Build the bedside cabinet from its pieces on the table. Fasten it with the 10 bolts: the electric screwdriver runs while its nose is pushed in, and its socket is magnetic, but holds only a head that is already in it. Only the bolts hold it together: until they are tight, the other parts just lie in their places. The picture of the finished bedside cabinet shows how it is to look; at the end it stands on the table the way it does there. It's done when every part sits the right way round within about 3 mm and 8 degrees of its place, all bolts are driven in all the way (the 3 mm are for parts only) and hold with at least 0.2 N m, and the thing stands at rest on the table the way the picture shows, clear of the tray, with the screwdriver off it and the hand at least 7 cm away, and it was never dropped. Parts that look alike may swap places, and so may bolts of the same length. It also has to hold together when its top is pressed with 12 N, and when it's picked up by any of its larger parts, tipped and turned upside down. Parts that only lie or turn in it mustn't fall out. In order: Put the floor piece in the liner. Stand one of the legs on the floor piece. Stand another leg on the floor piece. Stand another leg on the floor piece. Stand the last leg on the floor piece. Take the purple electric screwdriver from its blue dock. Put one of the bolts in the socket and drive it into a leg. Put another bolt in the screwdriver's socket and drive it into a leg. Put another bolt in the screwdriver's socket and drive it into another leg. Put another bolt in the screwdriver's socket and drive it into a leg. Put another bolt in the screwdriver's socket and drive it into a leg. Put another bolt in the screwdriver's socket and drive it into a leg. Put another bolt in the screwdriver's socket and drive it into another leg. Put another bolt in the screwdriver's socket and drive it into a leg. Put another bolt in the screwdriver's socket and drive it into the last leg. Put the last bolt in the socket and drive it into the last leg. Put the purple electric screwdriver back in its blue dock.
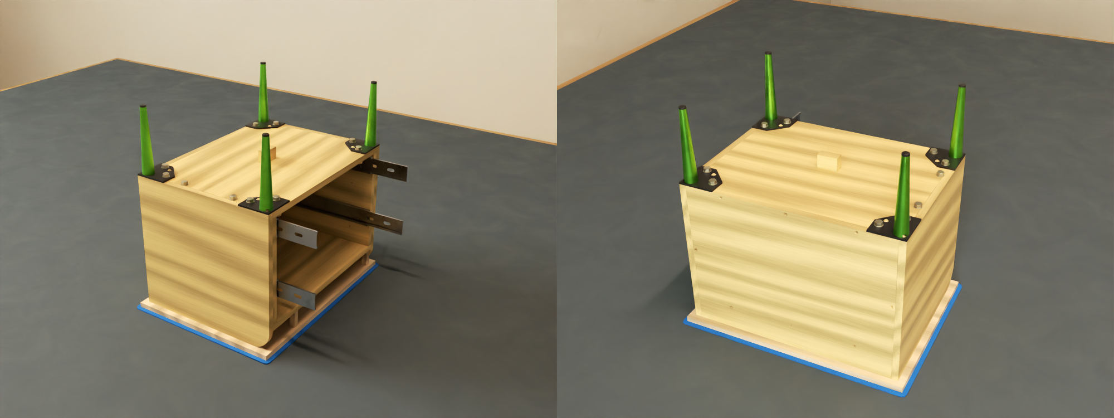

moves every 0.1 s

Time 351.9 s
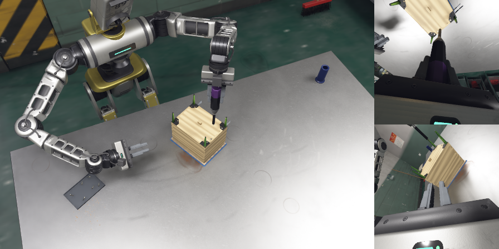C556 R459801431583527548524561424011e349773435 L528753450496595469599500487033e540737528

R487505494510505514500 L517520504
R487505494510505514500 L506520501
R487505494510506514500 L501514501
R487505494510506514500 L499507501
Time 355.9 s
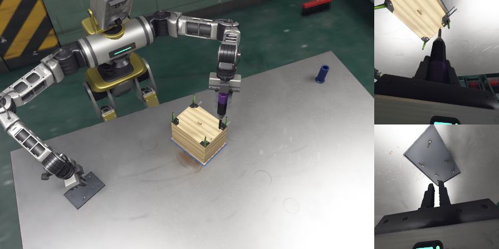C556 R395824403522597511464498593011e331751443 L533763451496595469599500487033e542742532

R486504493500516507500
R487503494500516507500
R488503495499516507500e500496500
R488504495499517507500
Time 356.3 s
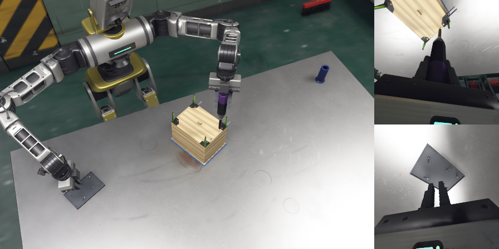C556 R389826400514599506489495599011e331751443 L533762451496595469599500487033e542742532

R488505495499517507500
R487505495499517507500
R487504495498516506500
R489509495498514506500
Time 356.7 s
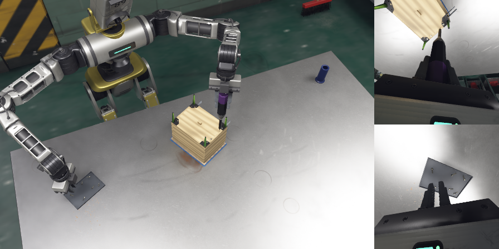C556 R384828398505600502512497599011e331750443 L533763451496595470599500487033e543742532

R491514496499512505500
R495513498499508503500
R498508500
R499503500500500500500
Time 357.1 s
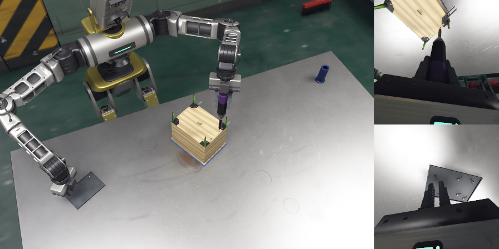C556 R381833396499600500527500596011e332751442 L533763451496595469599500487033e543742532

hold
hold
hold
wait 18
R500504500 L500500500
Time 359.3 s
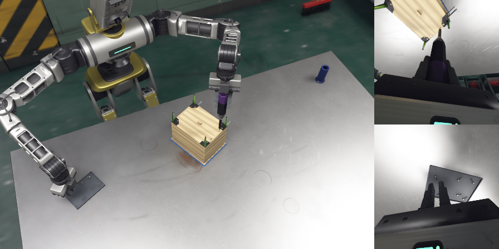C556 R381833396500600500527500596011e332751442 L533763451496595469599500487033e543742532

R500512501 L500504500
R500517501 L501506501
R500515500 L500504501
R500512500 L500501501
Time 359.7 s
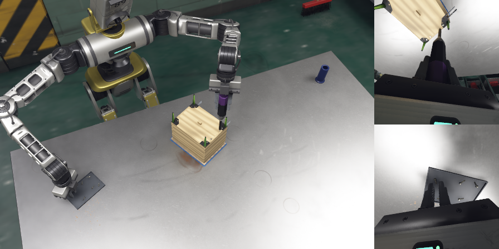C556 R381839396500600500527500596011e334753441 L533765451497595469599500487033e543743533

R499510500 L500501500
R500507500 L500502500
L499503500
R500501500 L500505500
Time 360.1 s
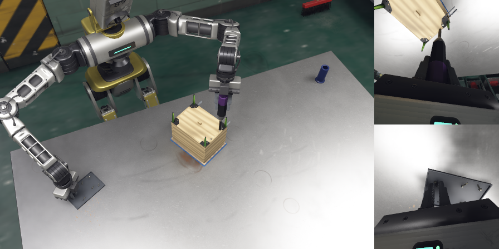C556 R381842396500600500527500596011e335754440 L533765451497595469599499487033e543743533

L500507500
L500507500
hold
hold
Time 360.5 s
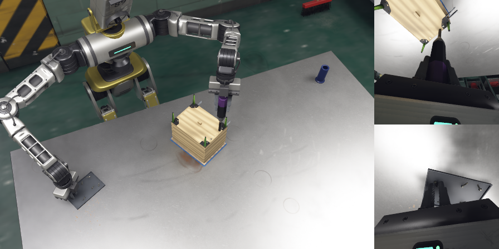C556 R381842396500600500527500596011e335754441 L533767451496595469599500487033e543744533

hold
R500501500500501500489
hold
hold
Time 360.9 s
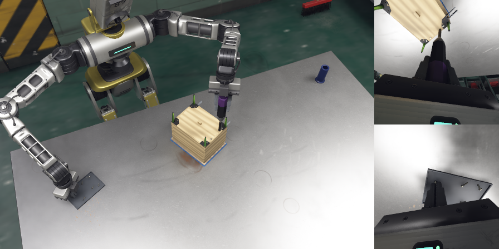C556 R381842396500600500528500596002e335754441 L533767451497595469599500487033e543744533

hold
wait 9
L500501500
L500503500
L500504500
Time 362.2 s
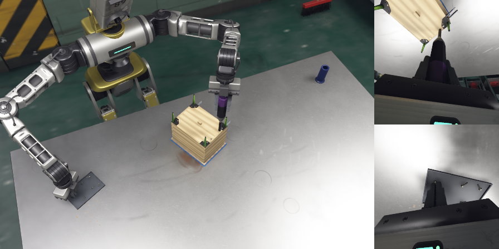C556 R381842396500600500528500596002e335754441 L533767451497595469599500487033e543744534

hold
L501504500
hold
L500503499
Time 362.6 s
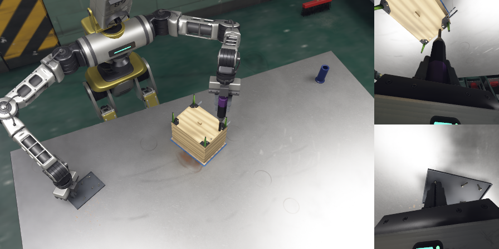C556 R381842396500600500528500596002e335754441 L533768451496595469599500487033e543745534

hold
hold
Le500508497
R500493500500499500500e498497501 L500504500
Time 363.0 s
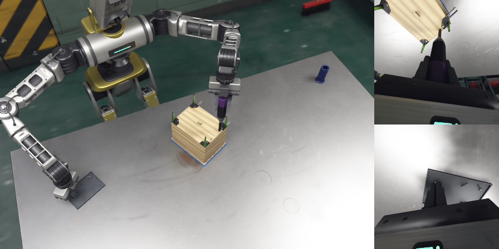C556 R380842397500600500528500596002e335753440 L533768451497595469599499487033e543746533

R502482500500498499500 Le500504500
R505480502501493498500 L501505500
R510484503501487495500
R512492505502484494500
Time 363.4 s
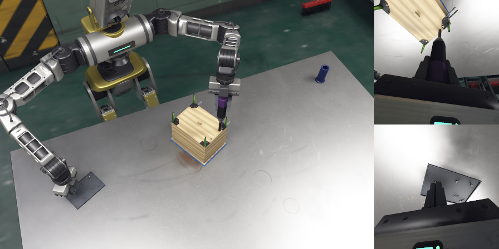C556 R383835398503600501517498599002e333751442 L533768451496595469599500487033e543747533

R513495505502484494500
R513497505501483494500 L500505500
R513496505501483493500
R512496506501484493500
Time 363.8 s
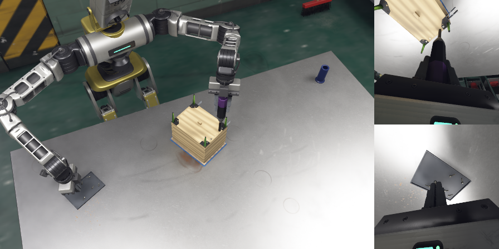C556 R388833399511599505494496600002e332751442 L533768451497595469599499487033e543747533

R512497506501484494500
R513496506501484493500
R513495506500484493500
R512496506500484493500
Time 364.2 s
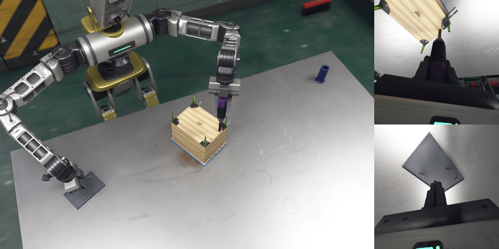C556 R394831403521597511466497594002e333752442 L533769451497595469599499487033e543747533

R513496506500484493500
R514495505499484492500
R514495506498484492500
R514495506498484492500
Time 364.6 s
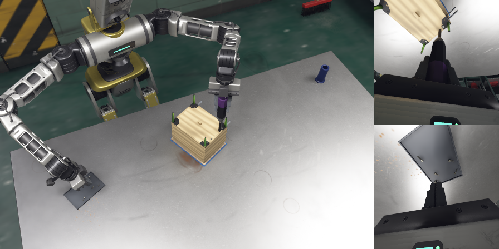C556 R400829405529594515443504582002e333753442 L533769451497595469599499487033e543747533

R514496507498484492500 L501505499
R514496507498485492500
R514495506498485491500
R514495506498485491500 L500504500
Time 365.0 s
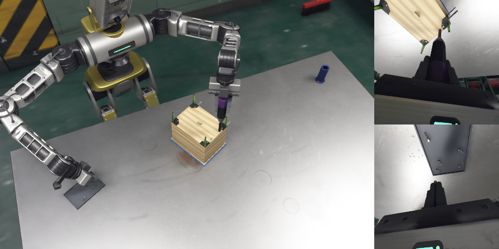C556 R406827408537591520426515566002e334753441 L533769451496595469599500487033e543747533

R514495506497485491500 L500505500
R515495506496485491500
R515495507496485491500
R514495507496486491500
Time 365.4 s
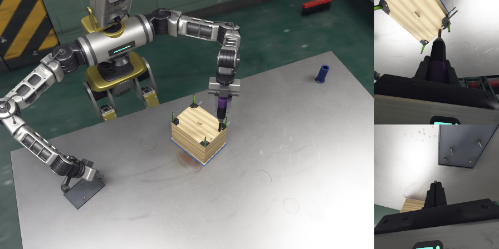C556 R412824411544586525416529546002e335755440 L533769451497595469599499487033e543747533

R514495506496486490500
R515494506495486490500
R515495507495486490500 L501505500
R515494507495487489500
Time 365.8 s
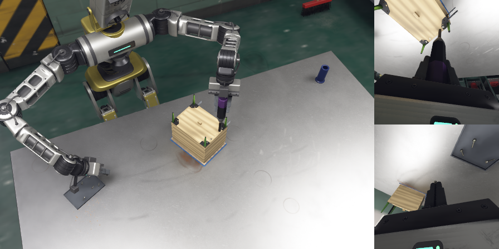C556 R419822414551581529414545524002e336756440 L533769451497595469599500487033e543747533

R515494506495487489500
R515495507494487490500
R514495507494488490500
R514495507494488489500
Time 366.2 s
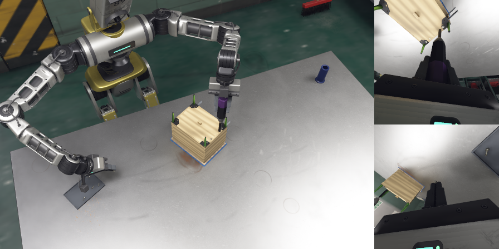C556 R425820417556576533419558506002e338758439 L533769451496595469599500487033e543747533

R515494506493488488500
R515494506493488489500
R515494506493488489500
R515495507493489488500 L500505500
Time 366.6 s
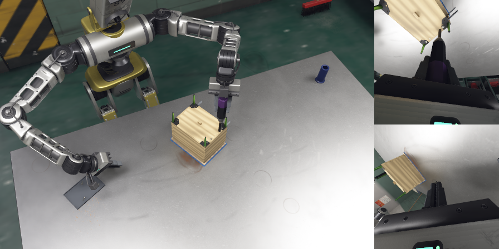C556 R432817420563568537433572482002e339760438 L533769451496595469599500487033e543747533

R514494507493489488500e504502497
R515494506492489488500 Le500501500
R515494505492490488500
R515494506492490488500
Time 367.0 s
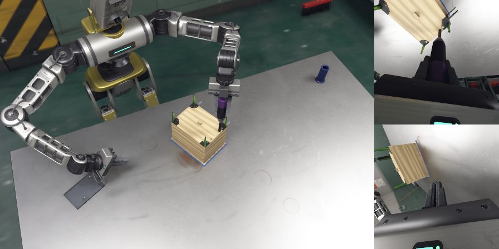C556 R439814423569560540452579463002e342761437 L533769451497595469599500488033e543747533

R514495507492491488500
R514494506491491488500
R514494506491491488500 L501505500
R514495506491491488500
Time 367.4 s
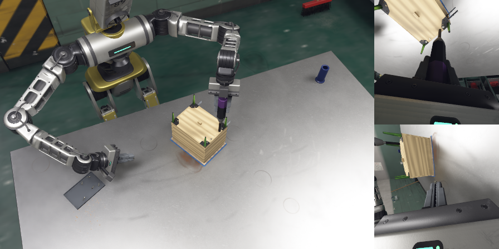C556 R445811426573553543474580446002e344764436 L533769451497595469599499487033e543747533

R513495506491492487500
R513494506491492487500
R513494506491493487500
R514495506490493487500
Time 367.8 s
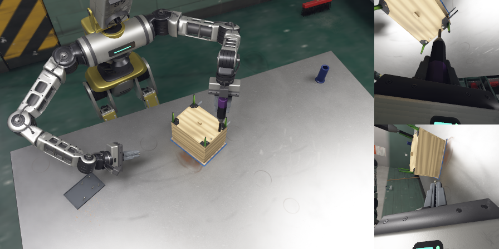C556 R451809429578544545497574433002e346768436 L533769451496595469599500487033e543747533

R513495506490493487500
R513494505490494487500
R513495505490494487500
R512495505490494487500
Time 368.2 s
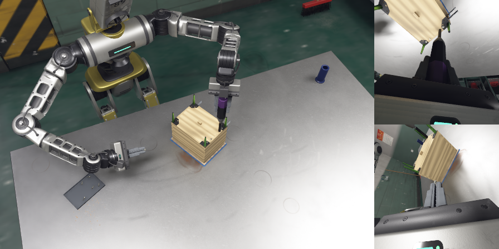C556 R456806431581535547518561423002e349772436 L533769451496595469599500487033e543747533

R512495505490495486500
R512495505490495486500
R511495505490496487500
R511495505489496487500
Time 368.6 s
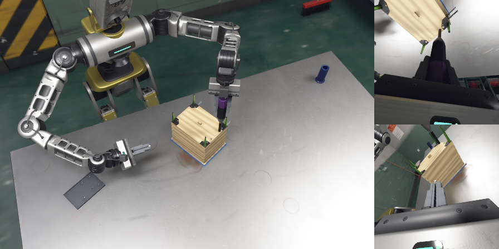C556 R461804433583527549534545417002e351778437 L533769451496595469599500487033e543747533

R512494505489496486500
R512495505490496486500
R511495505490497486500
R513495506489497486500
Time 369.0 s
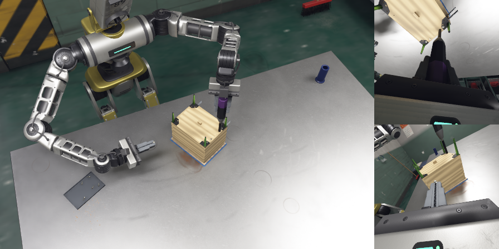C556 R467802436585516550547519414002e355783438 L533769451496595469599500487033e543747533

R516495508489497487500
R519496511492497490500
R522497512496499495500e517505497
R518498510498500498500
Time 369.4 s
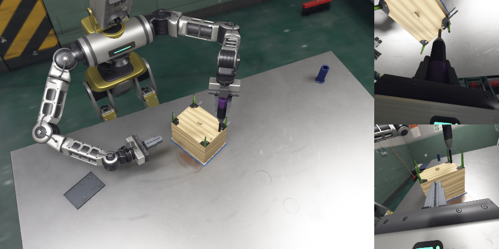C556 R475800441585509552552501415002e362788438 L533769451496595469599500487033e543747533

R510499506
R504500502 L500505499
hold
hold
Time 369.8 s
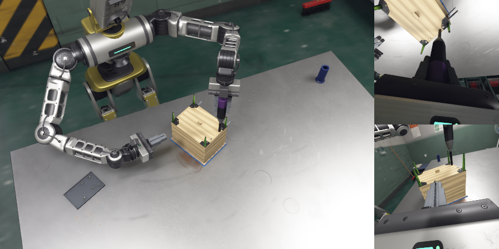C556 R478799442585509552552500415002e363788438 L533769451497595469599499487033e543747533

R500501500
hold
hold
hold
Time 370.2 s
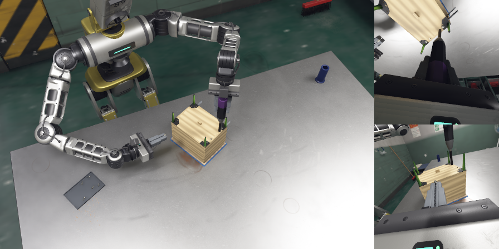C556 R478799442585509552552500415002e363788438 L533769451497595469599499487033e543747533

hold
hold
hold
hold
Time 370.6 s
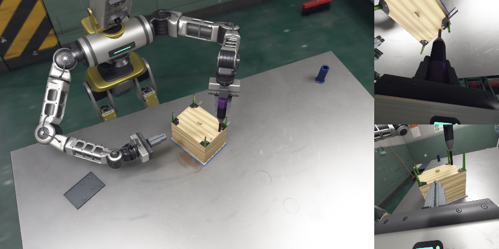C556 R477799442585509552552500415002e363788438 L533769451497595469599499487033e543747533

hold
hold
hold
hold
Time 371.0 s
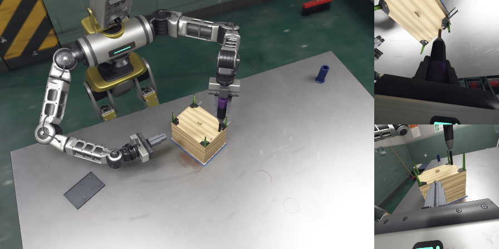C556 R477799442585509552552500415002e363788438 L533769451497595469599499487033e543747533

hold
hold
hold
hold
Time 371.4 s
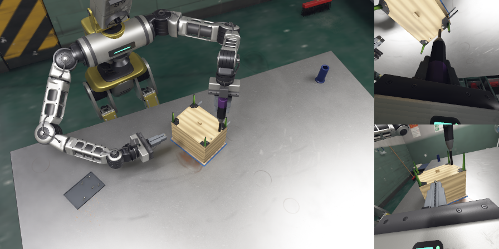C556 R477799442585509552552500415002e363788438 L533769451497595469599499487033e543747533

hold
hold
hold
hold
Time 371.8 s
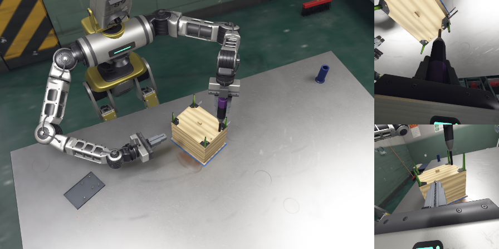C556 R477799442585509552552500415002e363788438 L533769451497595469599499487033e543747533

hold
hold
hold
hold
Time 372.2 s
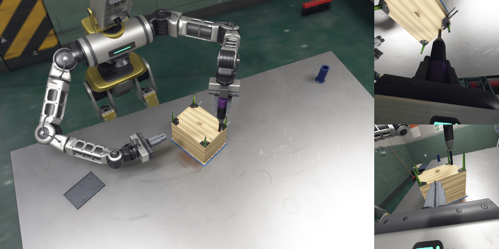C556 R477799442585509552552500415002e363788438 L533769451497595469599499487033e543747533

hold
hold
hold
hold
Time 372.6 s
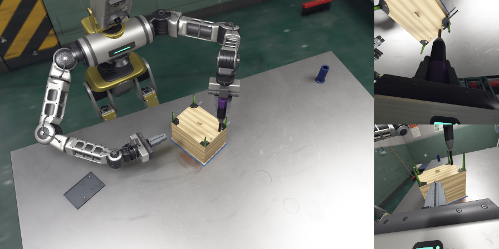C556 R477799442585509552552500415002e363788438 L533769451497595469599499487033e543747533

hold
hold
hold
hold
